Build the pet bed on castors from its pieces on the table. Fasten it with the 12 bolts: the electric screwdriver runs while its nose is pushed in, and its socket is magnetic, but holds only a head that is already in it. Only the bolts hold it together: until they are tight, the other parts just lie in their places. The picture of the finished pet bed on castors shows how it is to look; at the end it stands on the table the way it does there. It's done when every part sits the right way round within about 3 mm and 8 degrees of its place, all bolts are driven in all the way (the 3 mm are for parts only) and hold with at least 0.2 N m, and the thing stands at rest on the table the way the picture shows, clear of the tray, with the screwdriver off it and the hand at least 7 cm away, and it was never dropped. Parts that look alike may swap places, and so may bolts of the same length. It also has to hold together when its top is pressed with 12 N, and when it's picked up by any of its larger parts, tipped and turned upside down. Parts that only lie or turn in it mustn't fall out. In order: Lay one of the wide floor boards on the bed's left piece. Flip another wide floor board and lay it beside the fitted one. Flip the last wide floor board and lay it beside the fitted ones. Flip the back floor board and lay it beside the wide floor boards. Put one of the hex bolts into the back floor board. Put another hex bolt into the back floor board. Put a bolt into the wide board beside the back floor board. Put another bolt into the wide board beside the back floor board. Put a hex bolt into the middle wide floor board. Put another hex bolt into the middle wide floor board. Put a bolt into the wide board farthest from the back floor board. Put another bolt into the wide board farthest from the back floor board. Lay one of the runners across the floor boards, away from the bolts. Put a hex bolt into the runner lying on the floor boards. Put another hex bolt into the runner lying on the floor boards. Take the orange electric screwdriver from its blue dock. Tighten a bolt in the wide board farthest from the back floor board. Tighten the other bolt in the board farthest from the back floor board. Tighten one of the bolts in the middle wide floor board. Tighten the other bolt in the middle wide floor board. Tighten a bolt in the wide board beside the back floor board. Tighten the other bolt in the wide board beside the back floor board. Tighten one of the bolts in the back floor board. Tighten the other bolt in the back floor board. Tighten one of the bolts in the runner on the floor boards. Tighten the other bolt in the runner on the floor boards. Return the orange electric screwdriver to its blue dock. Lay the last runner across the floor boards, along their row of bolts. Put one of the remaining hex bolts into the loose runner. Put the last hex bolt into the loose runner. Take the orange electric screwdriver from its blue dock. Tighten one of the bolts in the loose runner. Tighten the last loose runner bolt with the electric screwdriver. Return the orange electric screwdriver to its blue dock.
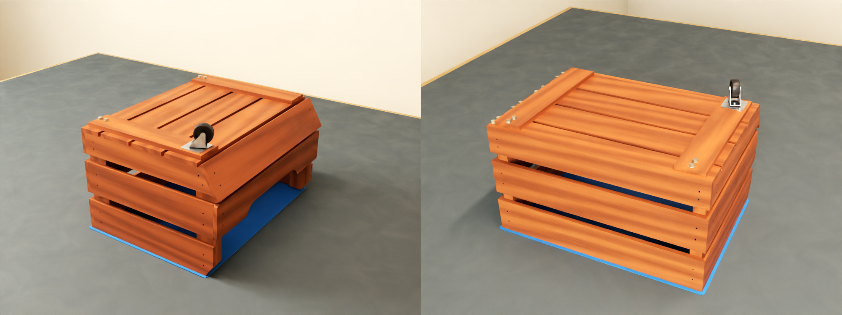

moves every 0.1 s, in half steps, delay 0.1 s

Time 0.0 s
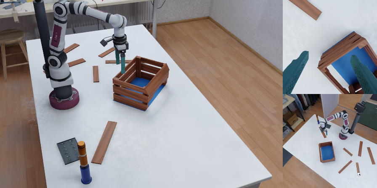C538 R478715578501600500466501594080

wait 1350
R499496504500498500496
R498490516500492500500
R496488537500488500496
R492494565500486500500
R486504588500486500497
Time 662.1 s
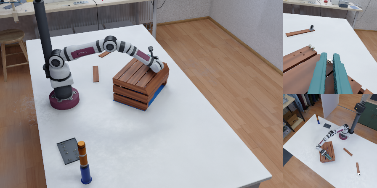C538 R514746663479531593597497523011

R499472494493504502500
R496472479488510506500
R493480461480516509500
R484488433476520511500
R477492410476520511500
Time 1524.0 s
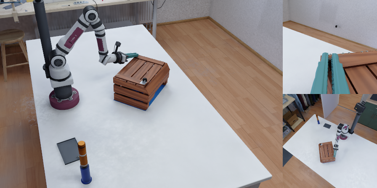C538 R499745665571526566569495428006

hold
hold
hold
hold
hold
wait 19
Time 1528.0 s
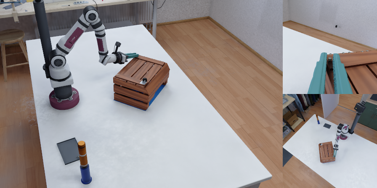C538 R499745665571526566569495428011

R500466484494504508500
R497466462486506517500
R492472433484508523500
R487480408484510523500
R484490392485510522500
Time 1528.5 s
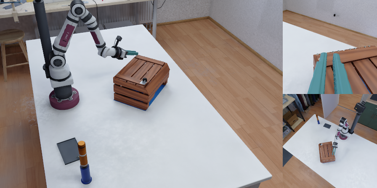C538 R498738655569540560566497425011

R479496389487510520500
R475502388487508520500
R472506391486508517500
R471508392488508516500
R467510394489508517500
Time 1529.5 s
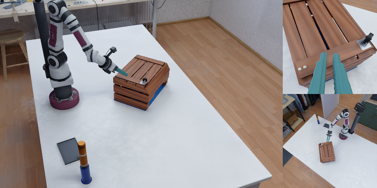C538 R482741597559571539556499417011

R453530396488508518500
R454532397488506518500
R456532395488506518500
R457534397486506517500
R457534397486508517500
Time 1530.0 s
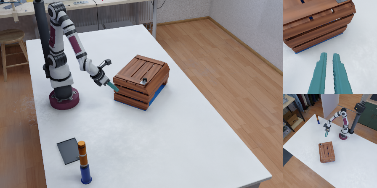C538 R472748572551581530552498415011

R457534397488508518500
R457534397489506517500
R457534399489506517500
R458534402486508517500
R457536404486506517500
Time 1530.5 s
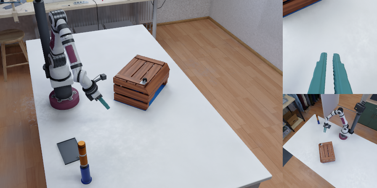C538 R461757543540590518547496412011

R454538404489506517500
R449540403489506517500
R445538402486508517500
R444540404486508517500
R442540405488508518500
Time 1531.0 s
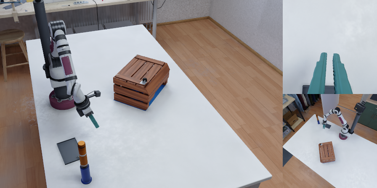C538 R449765521530595508543494410011

R442546410487508520500
R439550413484508523500
R440554424483508525500
R447556438482510526500
R463552460484508520500
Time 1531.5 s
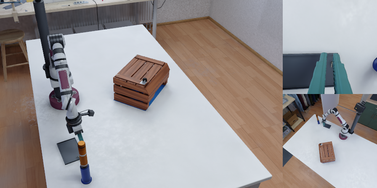C538 R435777499512599495538490408011

R481544482489504514500
R493532497
hold
hold
hold
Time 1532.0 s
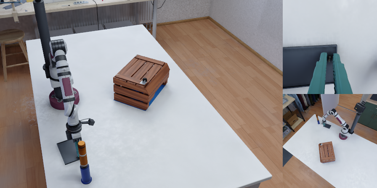C538 R431785495504599488536487408011

hold
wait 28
R501502498
R501508498
R503512500
R501512498
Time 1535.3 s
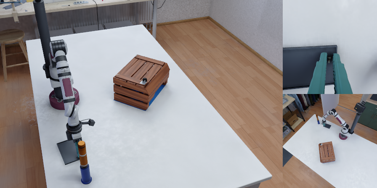C538 R431786495504599488536488408011

R500508500
R500506500
R500504500
hold
hold
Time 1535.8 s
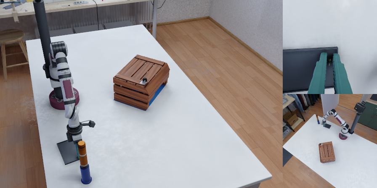C538 R432788495504599488536488408011

R500500500500500500489
hold
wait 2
R500498500
R500490500
R502484501
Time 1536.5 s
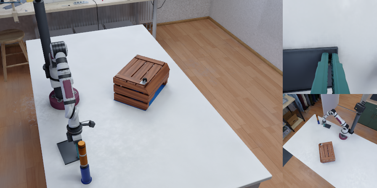C538 R432788495504599488536488408006

R502484501
R502490501
hold
hold
hold
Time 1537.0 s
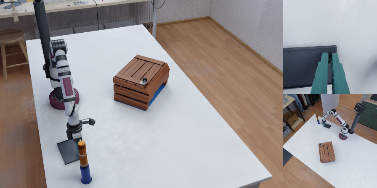C538 R432785495504599488536488408006

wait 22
R500496500503498500500
R502490504507494498500
R507480513512488497500
R516470528518482494500
R531460545523478493500
R544456563527474491500
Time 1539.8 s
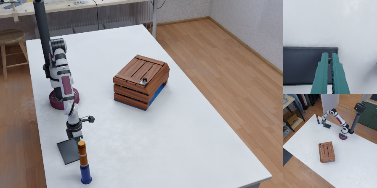C538 R434780499507600498545495411006

R553454578527472491500
R555456588527474491500
R559458593527476491500
R558460597525478492500
R554460599525478492500
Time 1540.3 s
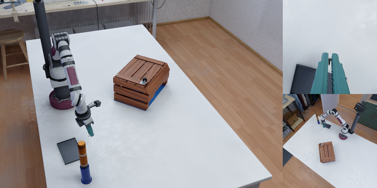C538 R446770518511597519562508422006

R549462598523480493500
R549464598523480493500
R549464598523480493500
R549462598523480493500
R548464600523480493500
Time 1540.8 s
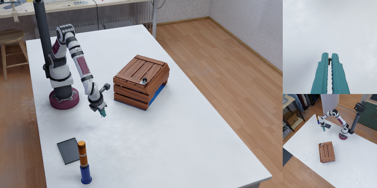C538 R459760543511592539576517438006

R547466601523478493500
R545466600523480493500
R544468602525480492500
R544468602525480492500
R547468601522480492500
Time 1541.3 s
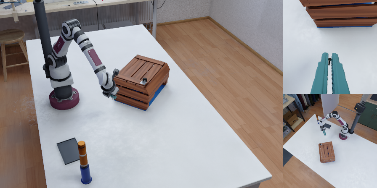C538 R472751571506581558588523459006

R550470601521480493500
R548472600522480492500
R545474600523482493500
R546476603523482493500
R547478604521482493500
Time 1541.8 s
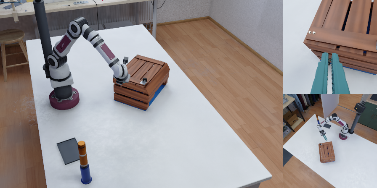C538 R483743597498569572595524479006

R547478604521482493500
R547478604521482493500
R542480605522482492500
R536484606522482492500
R533486606523482493500
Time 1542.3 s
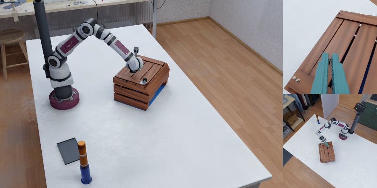C538 R493738621489558581598521499006

R529488605523480493500
R525492607523480493500
R522496607525478492500
R520500600527476491500
R514504588527476491500
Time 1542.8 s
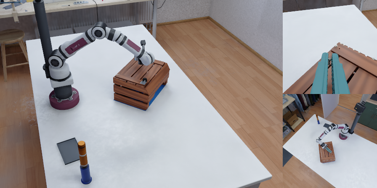C538 R500736652473541587596512524006

R508512567527478491500
R502518542525480492500
R500522523518484494500
R498526509510492497500
R500522503
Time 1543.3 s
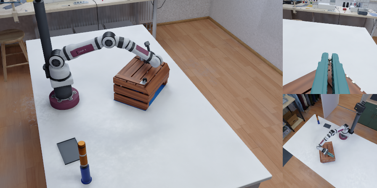C538 R501739664460526588591501542006

R500512500
hold
hold
hold
hold
hold
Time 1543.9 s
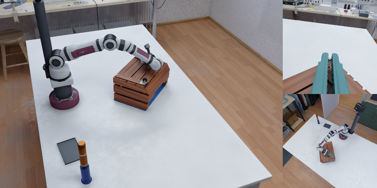C538 R501741664459525588591500542006

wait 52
R500502500
R500504500
R500504500
R500504500
R500504500
R500504500
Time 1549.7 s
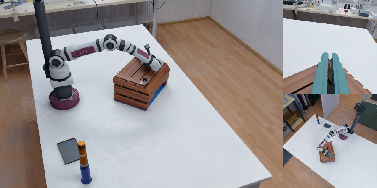C538 R501742664459525588591500542006

R500504500
R500504500
R500506500
hold
R500502500
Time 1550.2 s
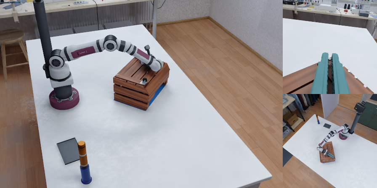C538 R501744664459525588591500542006

hold
hold
hold
hold
hold
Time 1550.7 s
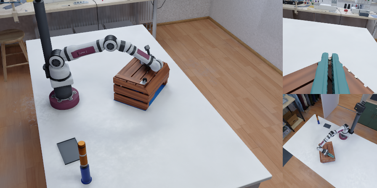C538 R501744664459525588591500542006

hold
hold
hold
hold
hold
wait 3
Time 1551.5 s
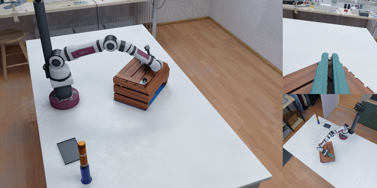C538 R501744664459525588591500542006

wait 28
R500502500
hold
R500504500
hold
hold
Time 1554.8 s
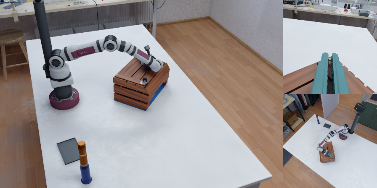C538 R501744664459525588591500542006

hold
hold
hold
hold
hold
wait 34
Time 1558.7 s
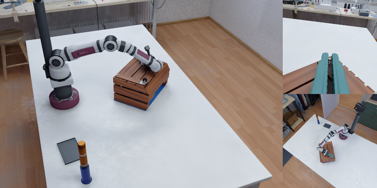C538 R501744664459525588591500542006

hold
hold
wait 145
R500500500500500500514
R500500500500500500505
hold
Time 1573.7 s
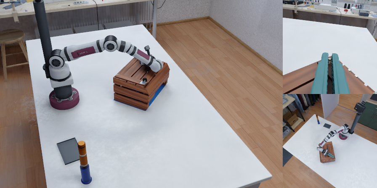C538 R501744664459525588591500542007

hold
hold
R496492499500498500500
R490480497498496499511
R469478488497488495500
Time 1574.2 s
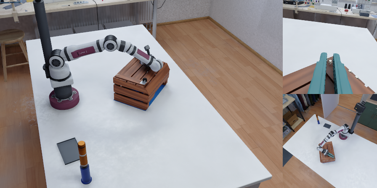C538 R500743664458525587590500543011

R440490475492478491523
R420500462489470488500
R411502452488464486512
R408502442488462486500
R407504434490460487512
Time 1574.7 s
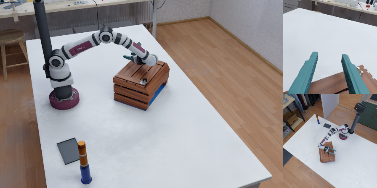C538 R483741656444536575579495561045

R408506426490458490500
R410506420490458490500
R414504416490458490500
R420504411492458491500
R427504406493456492500
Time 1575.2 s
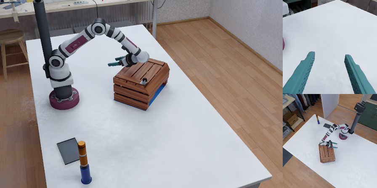C538 R461742636429548551554493584057

R432506402494456495500
R439506397494456495500
R441506394495456496500
R445504392495456496500
R449506390495456496500
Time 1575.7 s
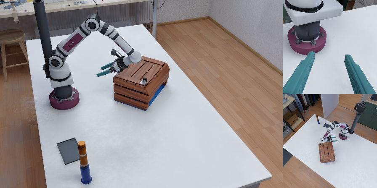C538 R445744610419554521522494597057

R456506388496456499500
R463504389497456500500
R467502387497456500500
R470500384497456500500
R476498383496458502500
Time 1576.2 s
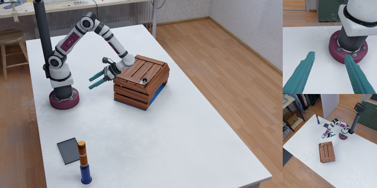C538 R435745582418556491486495599057

R484496385496458502500
R491498383498456503500
R494500383498456503500
R500502382498456503500
R504502383498456503500
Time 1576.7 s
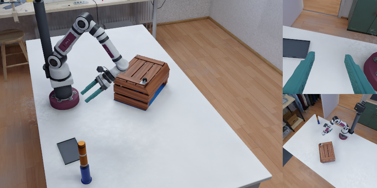C538 R432745552425555462453496588057

R510502385498456503500
R516502384498456503500
R520502385496456502500
R520502385497456500500
R521502387497456500500
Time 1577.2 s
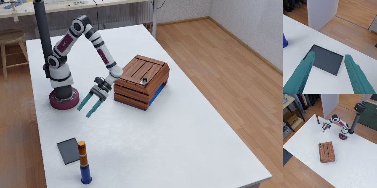C538 R435746520445553435422495563057

R525502389497456500500
R526502390497456500500
R525500392496456499500
R522498392495456496500
R520496395495458496500
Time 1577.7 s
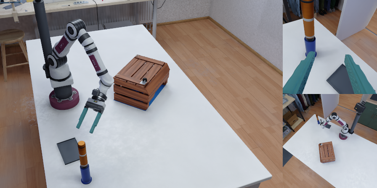C538 R441746494468551420406496535057

R515492404495460496500
R511486416494462495500
R506484435494468498500
R499484456494478498500
R500486474496486499500
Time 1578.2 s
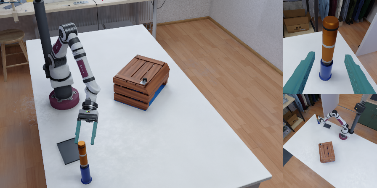C538 R444743473495549413400499505057

hold
hold
hold
hold
hold
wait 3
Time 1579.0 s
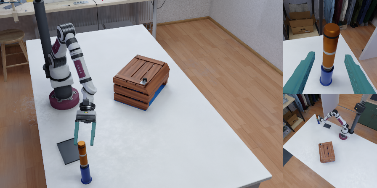C538 R444742471499548412400500501057

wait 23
R500502497
R500508487
R499514476
R499520463
R501524457
R501526454
